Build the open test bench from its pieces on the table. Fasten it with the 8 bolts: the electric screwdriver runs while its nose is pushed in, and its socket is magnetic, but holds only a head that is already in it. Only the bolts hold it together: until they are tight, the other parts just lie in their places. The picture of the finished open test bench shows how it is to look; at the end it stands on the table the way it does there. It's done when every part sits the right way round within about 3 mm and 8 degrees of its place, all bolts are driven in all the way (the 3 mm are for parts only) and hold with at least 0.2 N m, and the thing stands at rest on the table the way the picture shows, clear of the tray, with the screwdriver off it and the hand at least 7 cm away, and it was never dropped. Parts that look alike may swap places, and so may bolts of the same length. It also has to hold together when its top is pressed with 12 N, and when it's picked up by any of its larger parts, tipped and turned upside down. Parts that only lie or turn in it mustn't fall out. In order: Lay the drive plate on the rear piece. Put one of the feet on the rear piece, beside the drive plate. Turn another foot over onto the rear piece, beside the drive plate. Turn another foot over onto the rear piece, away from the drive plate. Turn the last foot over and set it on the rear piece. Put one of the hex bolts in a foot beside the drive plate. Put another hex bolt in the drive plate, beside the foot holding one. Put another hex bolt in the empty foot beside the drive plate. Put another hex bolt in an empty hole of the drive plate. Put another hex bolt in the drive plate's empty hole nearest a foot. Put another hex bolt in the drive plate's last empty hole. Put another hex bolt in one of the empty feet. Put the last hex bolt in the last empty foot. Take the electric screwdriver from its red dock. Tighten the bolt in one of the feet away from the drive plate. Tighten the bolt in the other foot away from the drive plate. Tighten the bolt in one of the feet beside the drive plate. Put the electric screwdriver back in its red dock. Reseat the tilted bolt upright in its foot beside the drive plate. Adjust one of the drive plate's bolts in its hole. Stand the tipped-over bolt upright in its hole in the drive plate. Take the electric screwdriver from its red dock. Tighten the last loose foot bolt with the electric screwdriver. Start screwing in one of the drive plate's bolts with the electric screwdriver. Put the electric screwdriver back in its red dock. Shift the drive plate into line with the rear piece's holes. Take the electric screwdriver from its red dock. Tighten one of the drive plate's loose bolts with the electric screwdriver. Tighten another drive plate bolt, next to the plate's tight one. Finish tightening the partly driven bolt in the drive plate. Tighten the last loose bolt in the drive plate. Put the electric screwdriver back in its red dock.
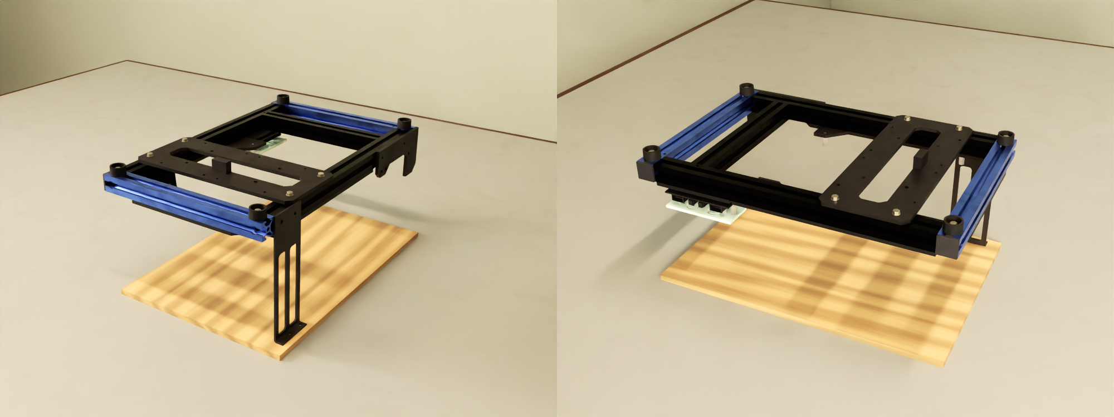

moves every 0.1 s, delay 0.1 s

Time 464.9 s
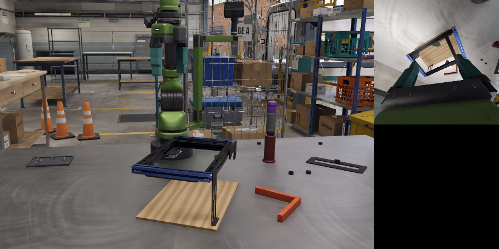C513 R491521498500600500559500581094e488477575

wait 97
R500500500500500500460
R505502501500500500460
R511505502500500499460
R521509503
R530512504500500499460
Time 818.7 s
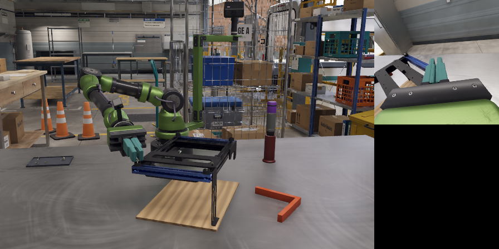C513 R474566453540518410408500460006e415532570

hold
hold
R501502502
R500502503
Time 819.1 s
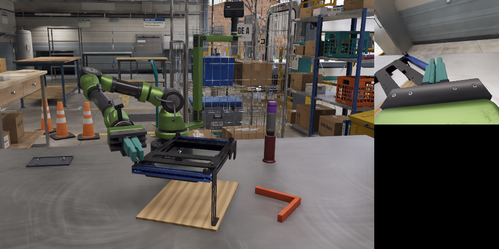C513 R474566453539518410408500460006e415532570

R500501503
R499501501
hold
R499501499
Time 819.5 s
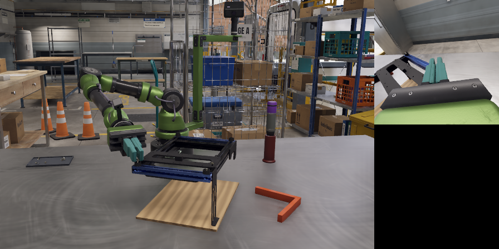C513 R474567454540519410409501460006e415532570

R500500498
R501500498
hold
R501500500
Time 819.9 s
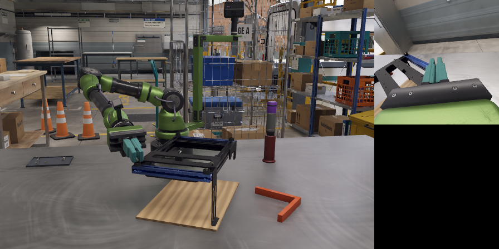C513 R474567453540519410409501459006e415532570

hold
R500500501
R499500501
R499501500
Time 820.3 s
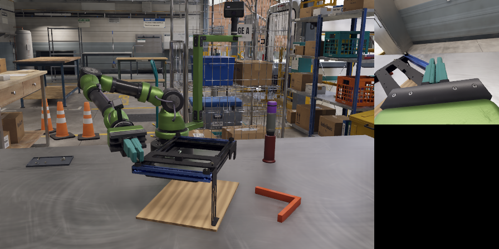C513 R474567453540519410409500460006e415532570

R500501500
R500501500
hold
hold
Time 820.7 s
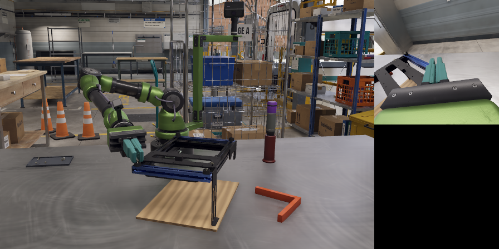C513 R474567453540519410409500460006e415532570

hold
hold
hold
hold
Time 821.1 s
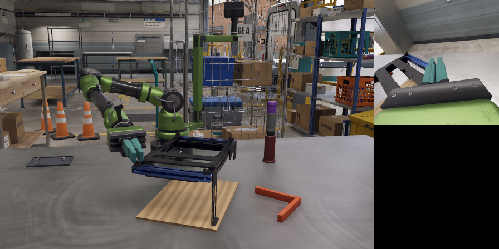C513 R474567453540519410409500459006e415533570

hold
hold
hold
hold
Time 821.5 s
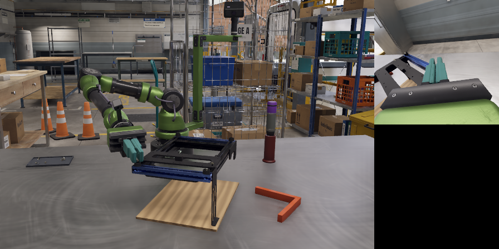C513 R474567453540519410409500459006e415533570

hold
R500500501
R501500501
hold
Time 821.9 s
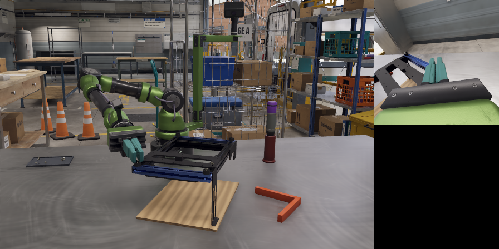C513 R474567454540519410409500460006e415533570

R501499500
hold
hold
R500500500
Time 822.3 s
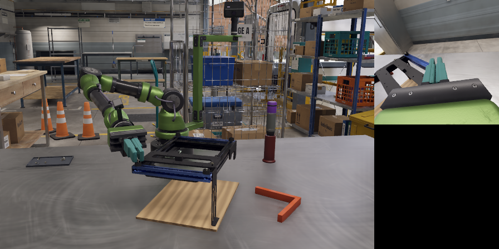C513 R474567454540519410409501460006e415532570

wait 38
R500500500500500500514
R500500500500500500509
hold
hold
